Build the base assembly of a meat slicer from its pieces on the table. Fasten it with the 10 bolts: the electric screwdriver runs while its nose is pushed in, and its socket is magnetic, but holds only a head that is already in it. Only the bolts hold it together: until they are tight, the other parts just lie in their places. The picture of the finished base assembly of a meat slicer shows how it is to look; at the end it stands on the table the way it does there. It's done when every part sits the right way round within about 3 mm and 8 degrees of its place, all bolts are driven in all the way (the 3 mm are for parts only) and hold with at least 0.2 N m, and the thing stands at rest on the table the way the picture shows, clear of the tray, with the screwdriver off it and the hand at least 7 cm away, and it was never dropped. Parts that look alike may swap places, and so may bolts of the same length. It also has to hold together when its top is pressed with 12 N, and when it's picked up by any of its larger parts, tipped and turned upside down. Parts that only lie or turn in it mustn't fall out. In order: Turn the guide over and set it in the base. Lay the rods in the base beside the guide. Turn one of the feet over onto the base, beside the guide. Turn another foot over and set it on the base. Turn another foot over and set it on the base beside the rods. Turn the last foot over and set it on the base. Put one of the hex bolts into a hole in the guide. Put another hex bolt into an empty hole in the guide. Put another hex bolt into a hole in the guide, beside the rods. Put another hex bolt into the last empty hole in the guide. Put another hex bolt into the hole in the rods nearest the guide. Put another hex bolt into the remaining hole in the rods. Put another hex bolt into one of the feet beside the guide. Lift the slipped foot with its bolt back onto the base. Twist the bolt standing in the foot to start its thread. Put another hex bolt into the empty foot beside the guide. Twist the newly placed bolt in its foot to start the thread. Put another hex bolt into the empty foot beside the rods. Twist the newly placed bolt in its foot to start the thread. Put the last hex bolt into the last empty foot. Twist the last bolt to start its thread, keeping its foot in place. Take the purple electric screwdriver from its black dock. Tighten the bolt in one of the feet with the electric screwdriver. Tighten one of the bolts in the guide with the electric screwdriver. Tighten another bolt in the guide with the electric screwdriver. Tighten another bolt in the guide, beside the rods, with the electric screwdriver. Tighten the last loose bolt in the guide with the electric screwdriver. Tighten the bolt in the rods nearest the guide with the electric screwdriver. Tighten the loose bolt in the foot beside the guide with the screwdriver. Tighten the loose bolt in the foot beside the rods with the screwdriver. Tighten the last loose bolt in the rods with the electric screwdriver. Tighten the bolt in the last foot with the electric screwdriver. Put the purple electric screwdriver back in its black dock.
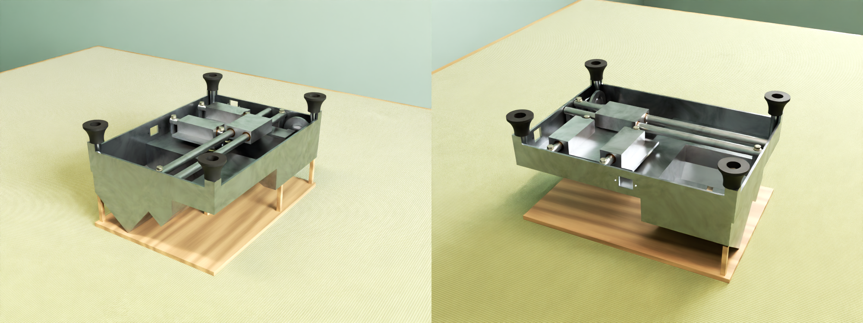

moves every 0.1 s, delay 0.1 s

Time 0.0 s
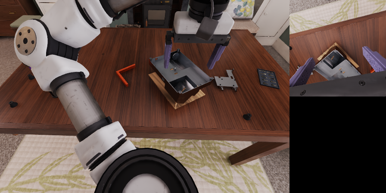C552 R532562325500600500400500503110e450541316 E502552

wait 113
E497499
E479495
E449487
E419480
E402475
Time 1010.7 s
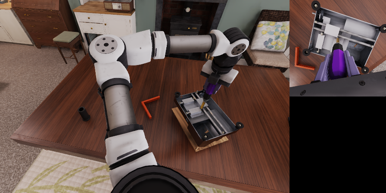C548 R573606356510599511574500433029e478549331 E511548

R500502501
R501501501
R502501502
R502501502
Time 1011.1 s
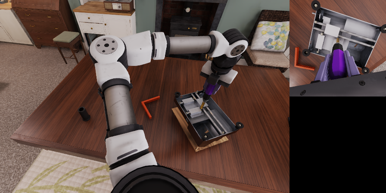C548 R573606356510599511574500433029e479549331 E511548

R503501503500500500500
R503501504499500501500
R504501505498500502500
R504501505498500502500
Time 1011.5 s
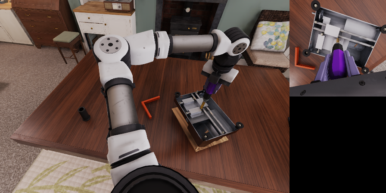C548 R574606358507599508574500433029e482550332 E511548

R504501505498500502500
R504501505498500502500
R504501505498500502500
R504501505497500502500
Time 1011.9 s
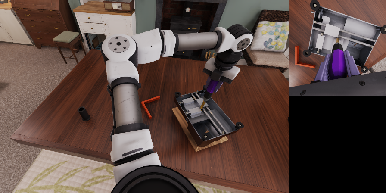C548 R576605360503600503575500433029e486550333 E511548

R504502504497500502500
R504502503498500502500
R503503502499500502500
hold
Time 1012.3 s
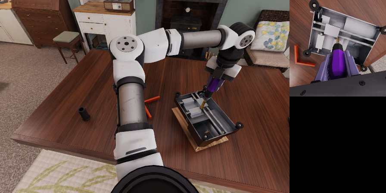C548 R577606361500600500575500433029e490550334 E511548

R500504501
R500505500
R500505500
R500506500
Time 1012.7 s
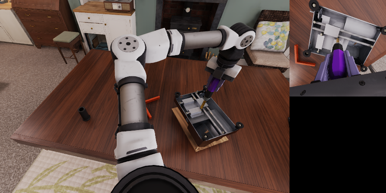C548 R577606361500600500575500433029e491550334 E511548

hold
R500504501
R500504501
R500505501
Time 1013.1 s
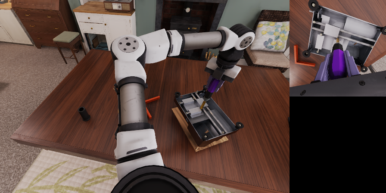C548 R577607361500600500575500433029e491551335 E511548

hold
hold
hold
hold
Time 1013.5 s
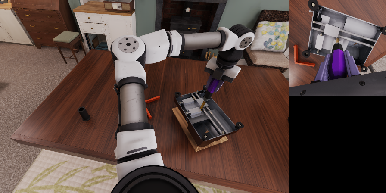C548 R577607361500600500575500433029e491551335 E511548

hold
hold
R500504500
R500505500
